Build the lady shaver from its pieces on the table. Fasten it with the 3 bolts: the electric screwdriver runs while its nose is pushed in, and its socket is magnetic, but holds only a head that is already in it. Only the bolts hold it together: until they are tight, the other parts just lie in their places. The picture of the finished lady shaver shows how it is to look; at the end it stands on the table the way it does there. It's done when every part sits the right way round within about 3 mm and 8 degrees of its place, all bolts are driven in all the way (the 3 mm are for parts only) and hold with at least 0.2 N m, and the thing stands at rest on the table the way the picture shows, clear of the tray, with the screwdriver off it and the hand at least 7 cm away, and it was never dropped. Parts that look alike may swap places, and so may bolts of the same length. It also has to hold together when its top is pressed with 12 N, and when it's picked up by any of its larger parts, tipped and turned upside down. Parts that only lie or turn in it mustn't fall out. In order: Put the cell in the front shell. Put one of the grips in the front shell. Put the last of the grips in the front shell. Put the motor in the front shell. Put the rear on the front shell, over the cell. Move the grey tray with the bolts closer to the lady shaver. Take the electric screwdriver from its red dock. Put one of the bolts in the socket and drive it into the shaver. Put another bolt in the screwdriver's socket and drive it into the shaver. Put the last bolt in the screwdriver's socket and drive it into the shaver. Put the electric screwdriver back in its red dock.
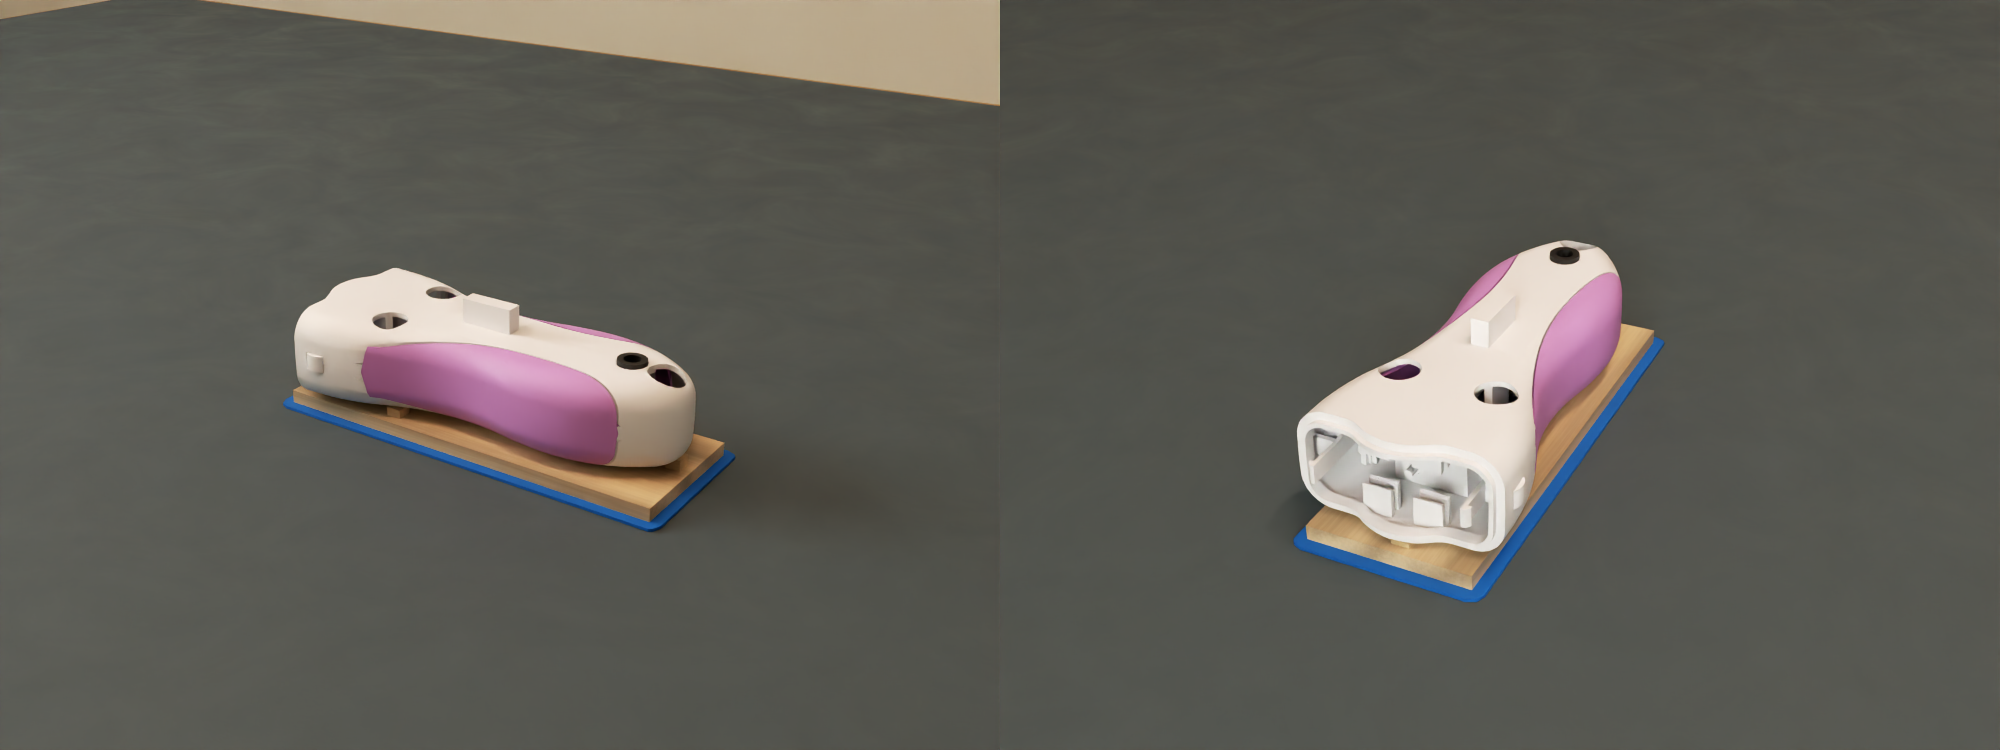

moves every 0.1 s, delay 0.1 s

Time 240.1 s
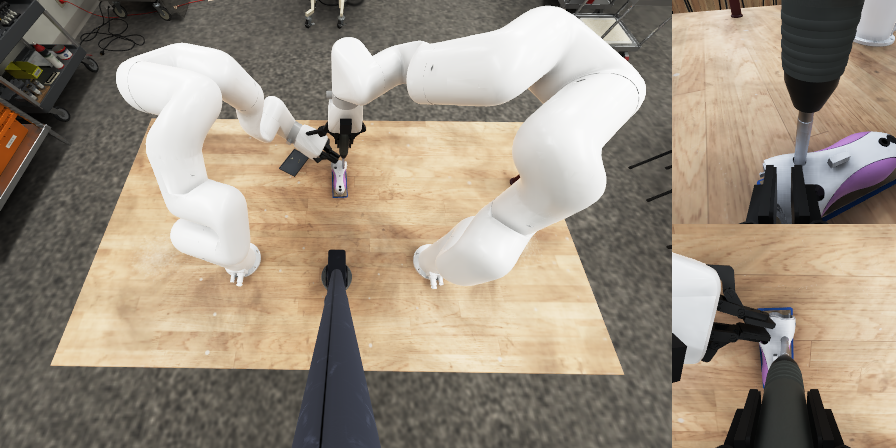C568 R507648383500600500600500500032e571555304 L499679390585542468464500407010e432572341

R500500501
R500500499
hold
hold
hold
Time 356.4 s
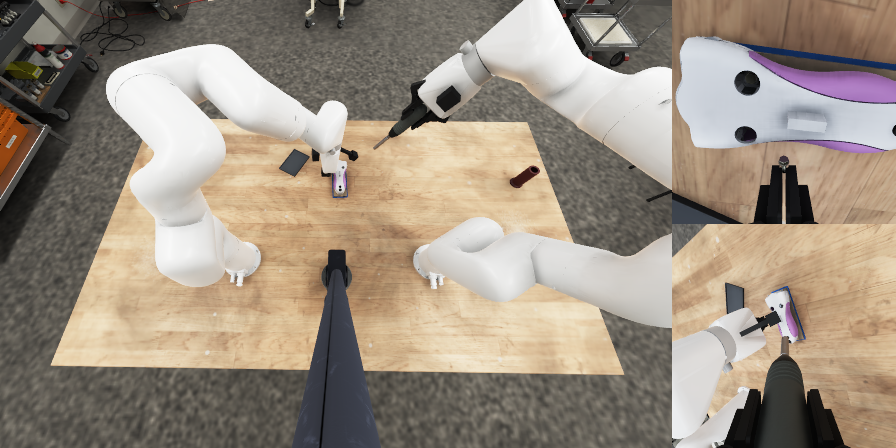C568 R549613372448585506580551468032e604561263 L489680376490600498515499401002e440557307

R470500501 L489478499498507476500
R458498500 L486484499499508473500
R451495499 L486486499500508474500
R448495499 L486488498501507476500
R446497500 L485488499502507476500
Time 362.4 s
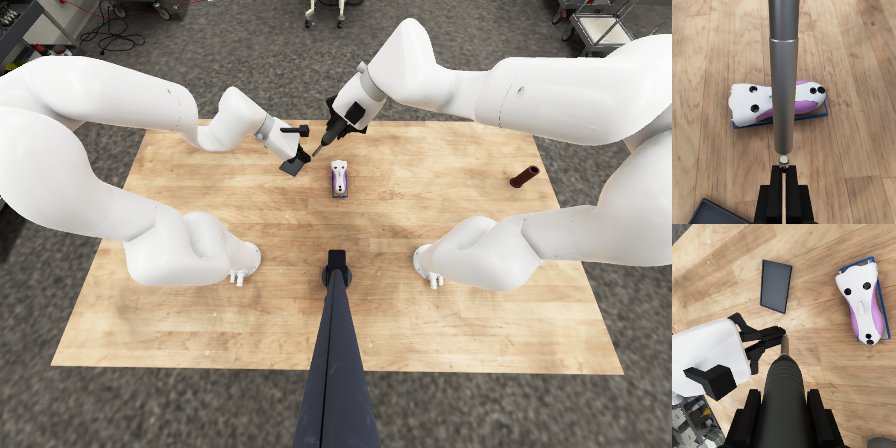C568 R500623372448585506580551469032e591554283 L474660375563578493489500401002e405554298

L502495501
L502497500
L501498500
L502499499
hold
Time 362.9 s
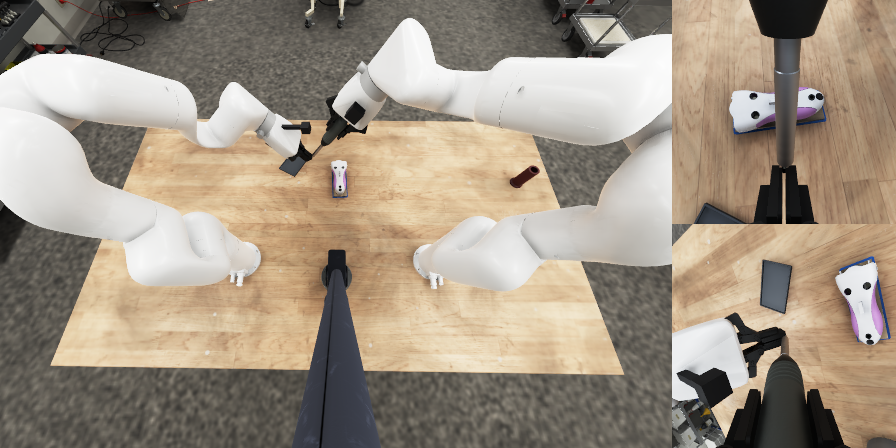C568 R500623372448585506580551469032e591554283 L475658375563578492488499401002e405554298

L501498500
L501498500
hold
hold
hold
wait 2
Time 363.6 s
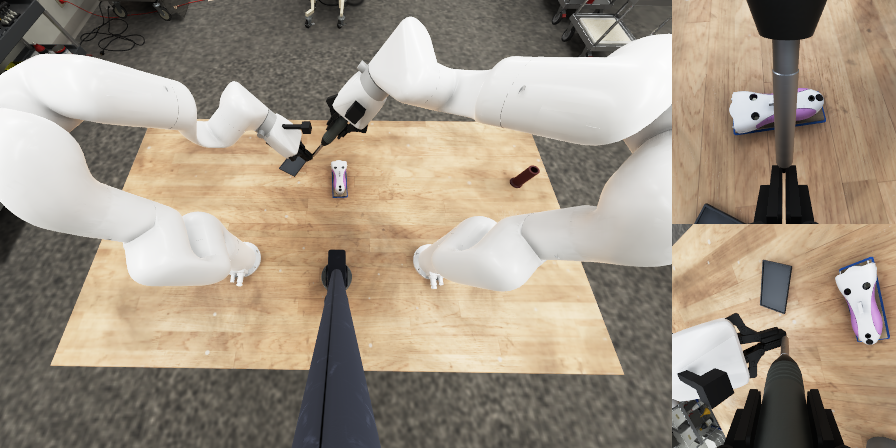C568 R500623372448585506580551469032e591554283 L475658375562578492488499401002e405554298

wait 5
R499501500502497500500 L500499500
R499501500505491500500 L499499500501500499500
R500501500508486500500
R500501500509485499500
R500500500509485499500
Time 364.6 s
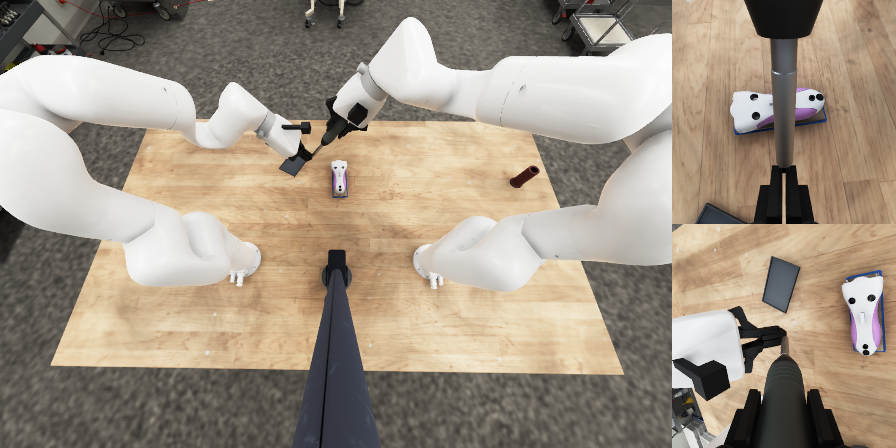C568 R500623372447585506584553489032e592554283 L475658375563577492488500401002e404554298

R500500500510484499500
R500500500509485499500
R499500500509485499500
R499500501507488499500
R499500500504494500500
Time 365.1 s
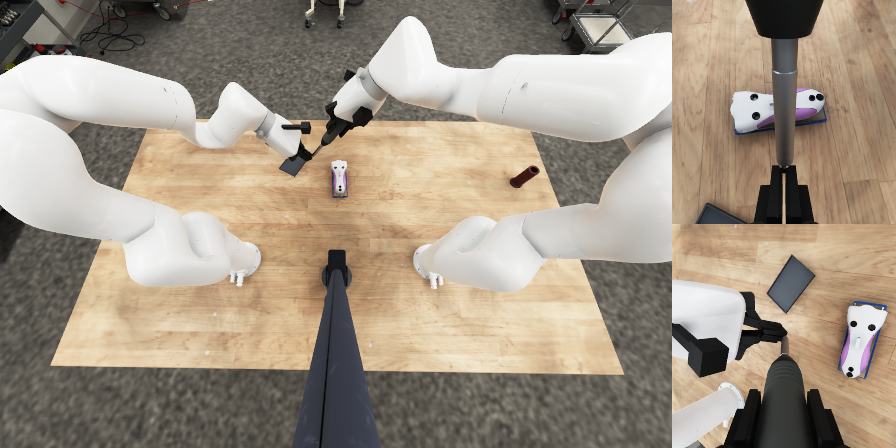C568 R500623372448585505584550521032e592554284 L475658375563577492488500401002e404554298

R500501500
hold
hold
R499500500500500500500
hold
hold
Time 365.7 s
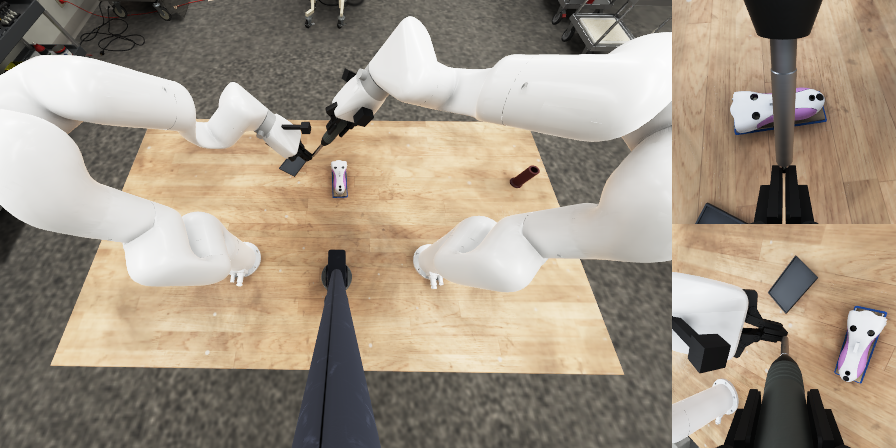C568 R500623372448585505584550523032e592554284 L475658375563578492488500401002e404554298

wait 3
R500500500499501500500
R500501500496507501500
R499501500493513501500 L500500500501500500500
R499500500491515501500
R499499500491516501500
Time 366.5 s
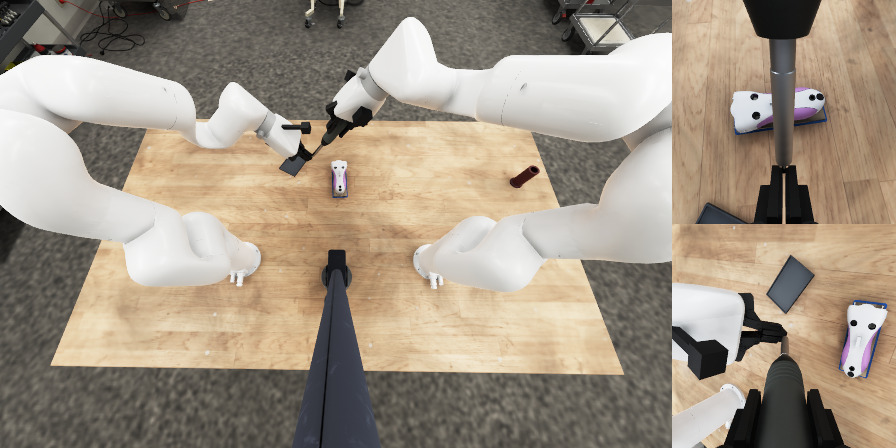C568 R500624372448585506585552508032e592554284 L475658375562578493488501401002e404554297

R500499500491515502500
R500499500491515502500
R500499500491516502500
R500499500492514501500
R500499501495508501500
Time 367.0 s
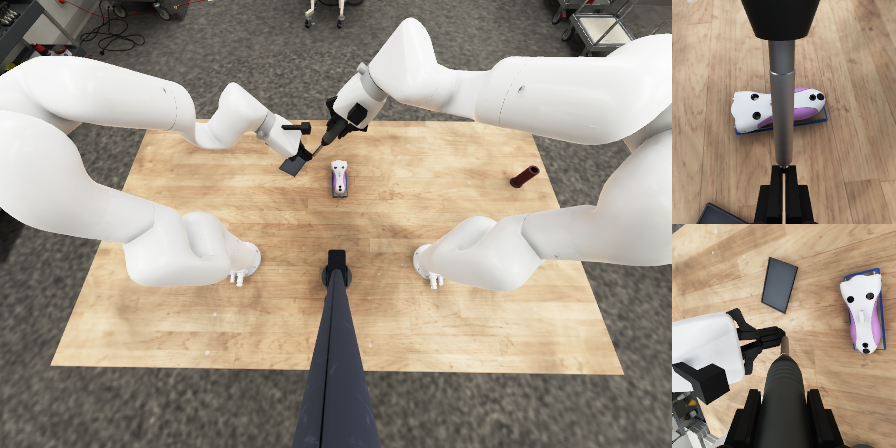C568 R500623372448585506581552473032e591554282 L475658375563578493488501401002e404554297

R500499501
hold
hold
hold
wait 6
R500499500498504501500 L501500500
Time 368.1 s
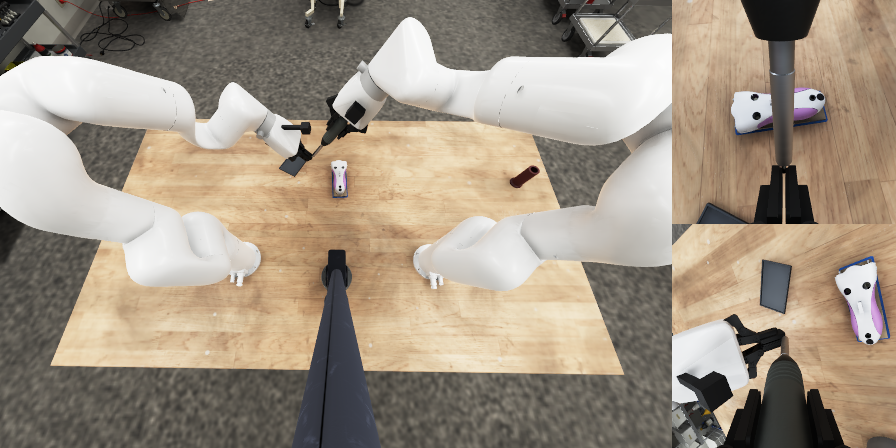C568 R500623372448585506580551468032e591554283 L475658375563578493488501401002e404554297

R500499500494511501500 L502500501501499500500
R500499500492515502500
R500500500491515502500
R500500500491515502500 L501499500
R500500500491515502500
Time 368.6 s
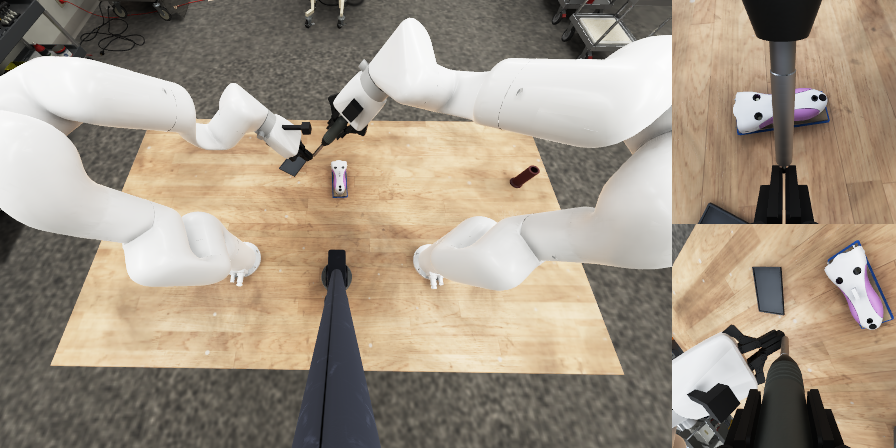C568 R500623372448585507569547445032e590554282 L475658376563578494489502401002e404554297

R499500500491515502500
R499500501491515502500
R499500501494511501500
hold
hold
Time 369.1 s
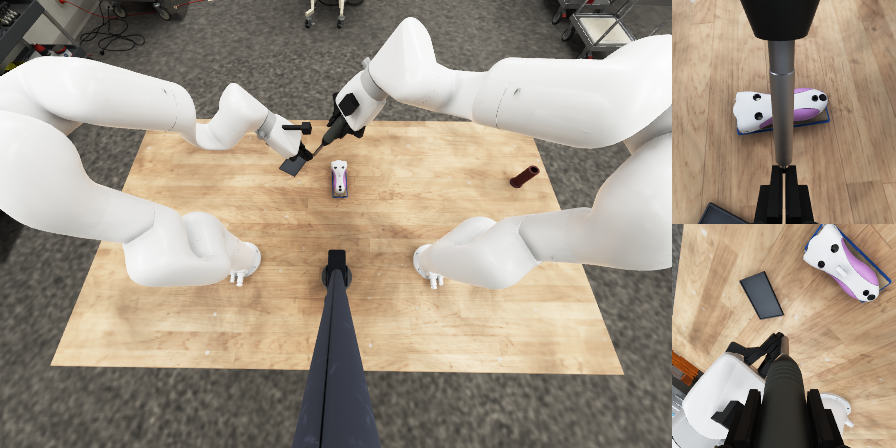C568 R500623373448585507552538424032e589554281 L475658376563578494489502401002e404554297

hold
hold
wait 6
R499500500499502501500
R499500500495508501500
R499500500493514502500
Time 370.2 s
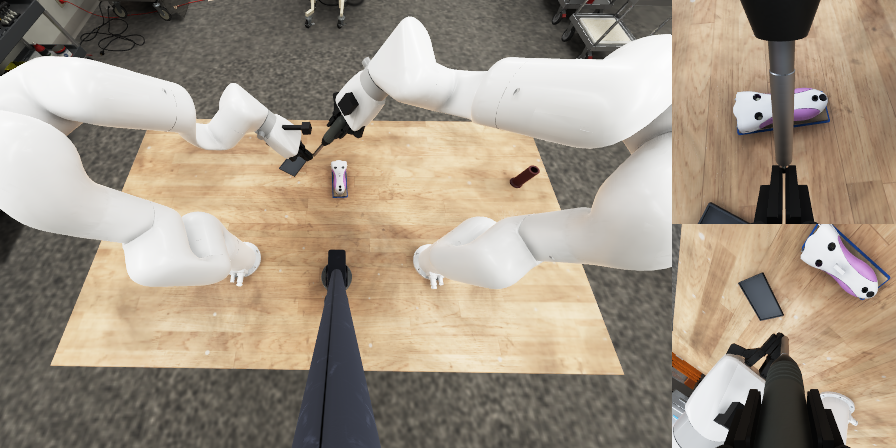C568 R500623373449586507548535419032e589553281 L475658376563578494489502401002e404554297

R500500500492515502500
R500500500491516502500
R499500500491516502500
R499500500491515502500
R499500500491515502500
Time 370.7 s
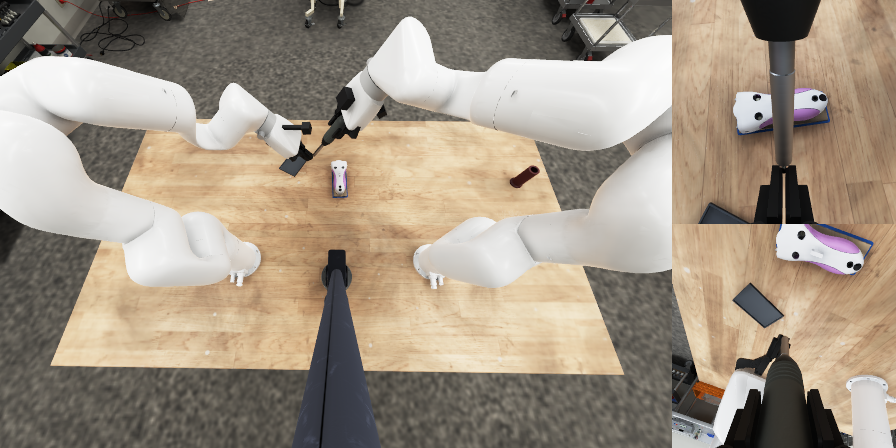C568 R500623373449586507521520404032e588554280 L476658376563578494489502401002e404554297

R499500499493513502500
R499500500497507501500
R499500500
hold
hold
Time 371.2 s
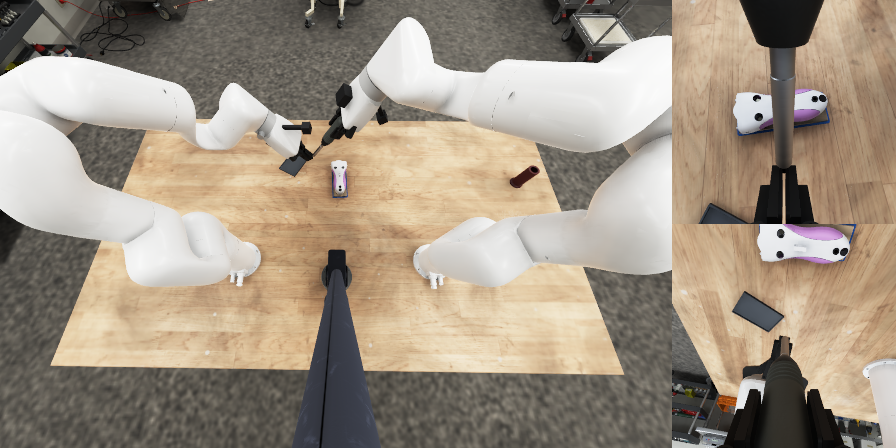C568 R500623373449586507509514401032e588554280 L476657375563578494489502401002e403554297

hold
R500499500500500501500
hold
hold
R499499500
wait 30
L501501500500500500514
L501501500500500500504
L499500500
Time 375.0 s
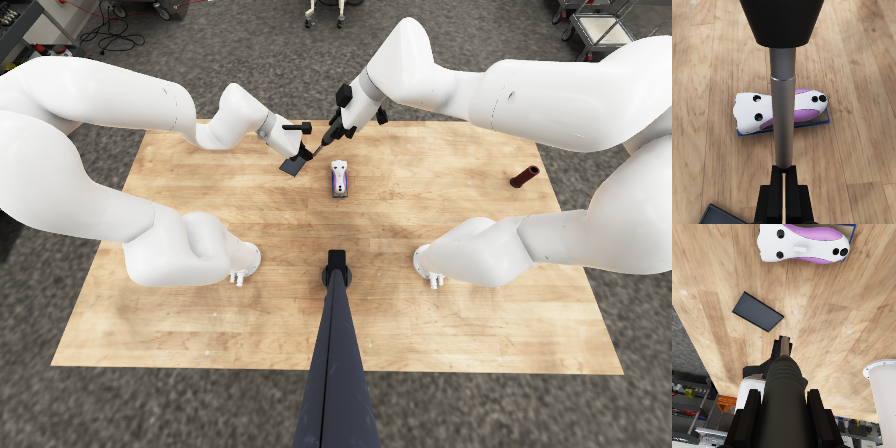C568 R500624373449586508509514401032e587554280 L476658376563578494489502401002e404554297

L494500500
R502499500500500500500 L490501501
R504496500500500499500 L493503502499502499500
R505495498500500497500 L500505504498504497500
R504499492499500492500 L511507506498506494500
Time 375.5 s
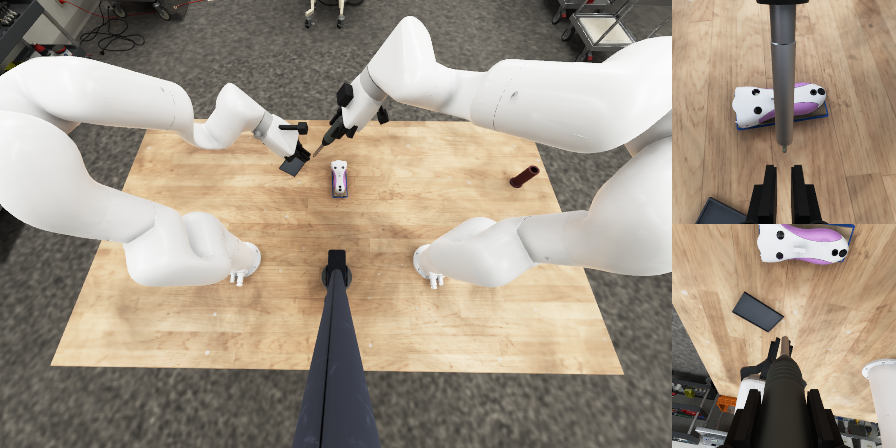C568 R501622372450586508509514401032e588554279 L473659376564576491486501401010e406554299

R504506486498500485500 L520510508497507492500
R505513482497500479500 L529513509497509490500
R505519478497500476500 L534516509497509489500
R504526476497500475500 L538520507497509489500e574525531
R503528478498500478500 L536522506497508489500
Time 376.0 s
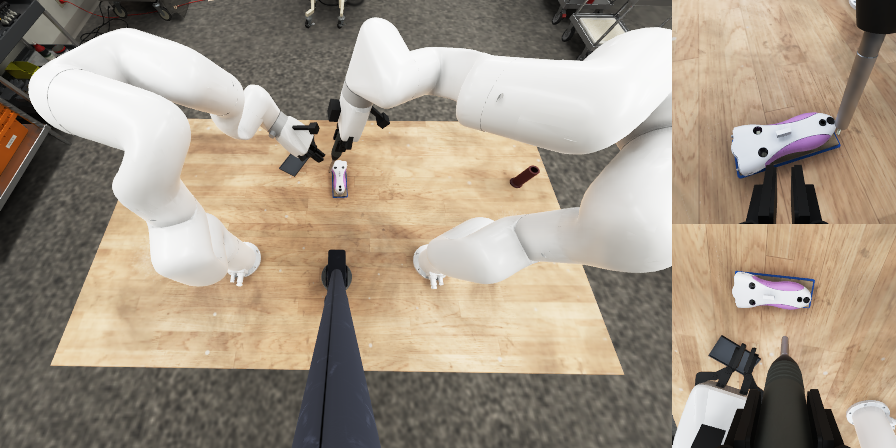C568 R503631362486599503512505401032e583553282 L489667381574563476470499405010e441559314

R501526487498499486500 L529521503498506492500
R499521494499499494500 L521520502499503495500
R500515498 L516518498499501497500
R500510499 L510515497
R500505500 L507511498
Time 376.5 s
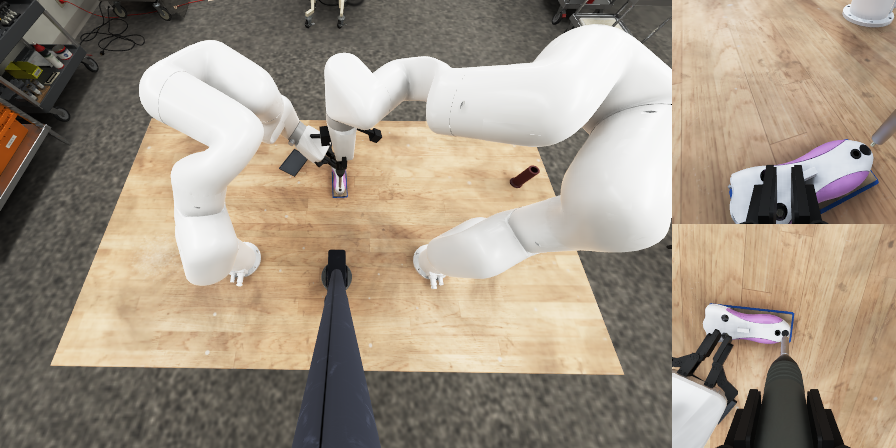C568 R503642358499600501513501401032e579553287 L501677381577556470464500407010e454569322

L506509498
hold
hold
hold
hold
